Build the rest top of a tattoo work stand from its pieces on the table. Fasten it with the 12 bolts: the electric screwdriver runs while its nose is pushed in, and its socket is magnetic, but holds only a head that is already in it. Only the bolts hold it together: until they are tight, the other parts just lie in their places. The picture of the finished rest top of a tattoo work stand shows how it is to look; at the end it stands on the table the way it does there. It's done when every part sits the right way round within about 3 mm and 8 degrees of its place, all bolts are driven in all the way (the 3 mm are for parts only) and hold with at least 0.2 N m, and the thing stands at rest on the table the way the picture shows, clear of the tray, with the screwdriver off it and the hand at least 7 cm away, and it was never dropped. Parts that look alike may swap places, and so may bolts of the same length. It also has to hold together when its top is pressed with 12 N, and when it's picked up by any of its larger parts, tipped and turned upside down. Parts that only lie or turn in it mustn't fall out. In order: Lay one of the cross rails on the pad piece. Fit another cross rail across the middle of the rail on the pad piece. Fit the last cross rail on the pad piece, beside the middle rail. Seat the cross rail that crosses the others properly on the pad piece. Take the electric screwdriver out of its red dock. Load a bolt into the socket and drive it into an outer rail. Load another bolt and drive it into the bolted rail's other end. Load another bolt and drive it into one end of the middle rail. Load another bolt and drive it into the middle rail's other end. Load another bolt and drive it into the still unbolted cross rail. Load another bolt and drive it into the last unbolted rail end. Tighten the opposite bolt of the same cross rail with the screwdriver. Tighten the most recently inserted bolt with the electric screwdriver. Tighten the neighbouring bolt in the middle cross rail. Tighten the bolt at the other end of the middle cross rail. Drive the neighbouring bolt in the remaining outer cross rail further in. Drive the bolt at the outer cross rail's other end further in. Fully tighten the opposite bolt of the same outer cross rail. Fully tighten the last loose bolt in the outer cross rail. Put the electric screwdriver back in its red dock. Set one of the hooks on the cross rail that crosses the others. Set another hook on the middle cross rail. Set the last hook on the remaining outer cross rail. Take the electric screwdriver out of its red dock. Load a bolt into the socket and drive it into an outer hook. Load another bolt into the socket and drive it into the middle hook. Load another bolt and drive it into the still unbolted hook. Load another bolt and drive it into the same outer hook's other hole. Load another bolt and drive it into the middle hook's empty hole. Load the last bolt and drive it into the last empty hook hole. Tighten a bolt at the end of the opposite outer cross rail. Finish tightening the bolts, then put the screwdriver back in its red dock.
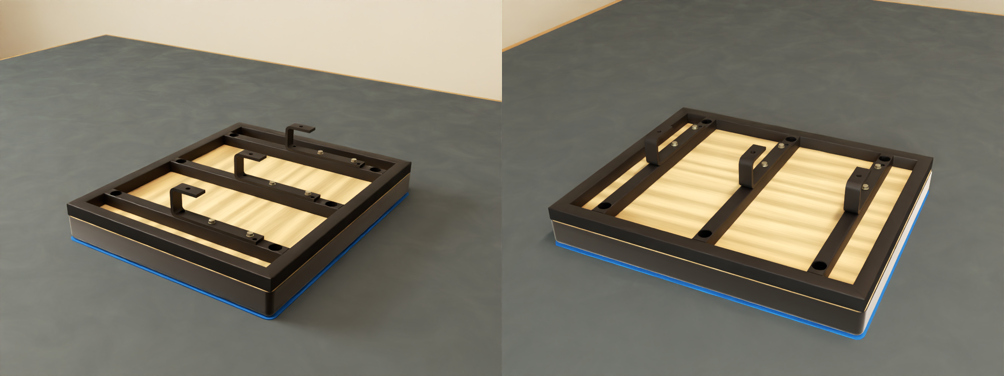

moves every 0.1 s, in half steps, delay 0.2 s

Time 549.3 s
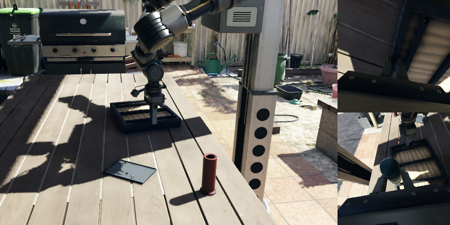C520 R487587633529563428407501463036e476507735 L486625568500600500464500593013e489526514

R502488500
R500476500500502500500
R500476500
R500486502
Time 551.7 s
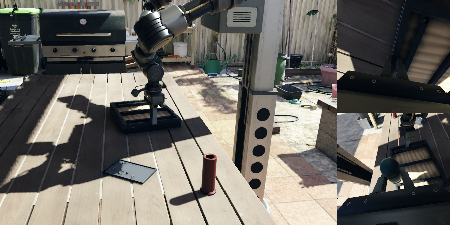C520 R487584634528563428407500464036e476505736 L486625568500600500464500593013e489526514

R477472492500510502500
R453472481502520502500
R420480469504532502500
R393490461502544500500e482498475
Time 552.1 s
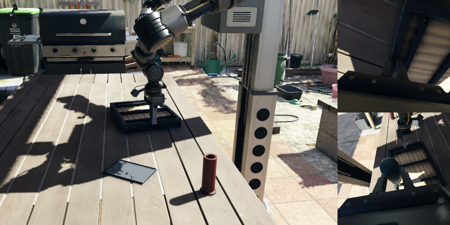C520 R483580632523564427404500471036e476503737 L486625568500600500464500593013e489526514

R381496458502550502500
R377498456500552502500
R379498456498552502500
R385502458496548502500
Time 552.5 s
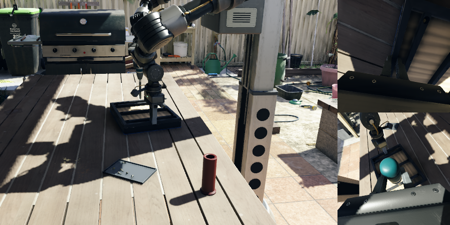C520 R461579624499566425400500501036e472504731 L486625568500600500464500593013e489526514

R399506465496544502500
R424510475496532500500
R457512485496520500500e494514476
R484512495
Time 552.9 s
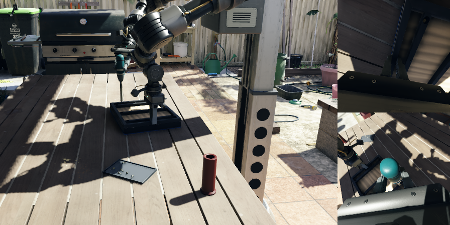C520 R441580616477564427404500530036e469509723 L486625568500600500464500593013e489526514

hold
hold
hold
hold
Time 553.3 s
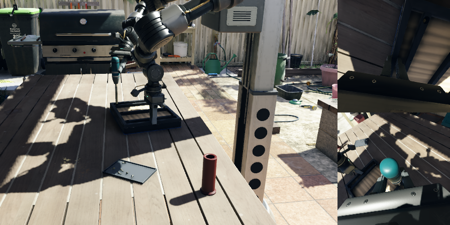C520 R439582616474563427406500533036e469510722 L486625568500600500464500593013e489526514

R500498500
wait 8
R502502500
R502506500500502500500
R502508500
R500506500
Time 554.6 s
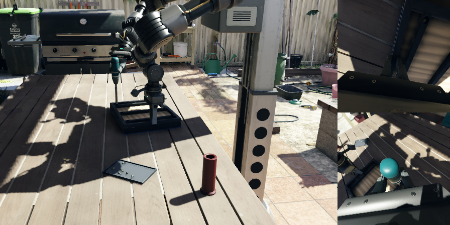C520 R439583615474563427406500533036e469510721 L486625568500600500464500593013e489526514

R500506500
R502506500
hold
hold
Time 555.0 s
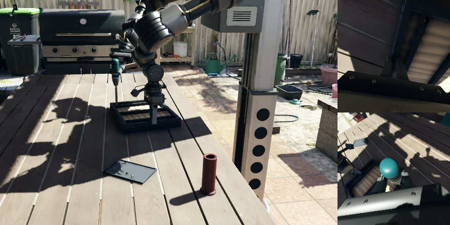C520 R439584615474563427406500534036e469511721 L486625568500600500464500593013e489526514

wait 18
R500500500
R498500500
R500500502
R502500502
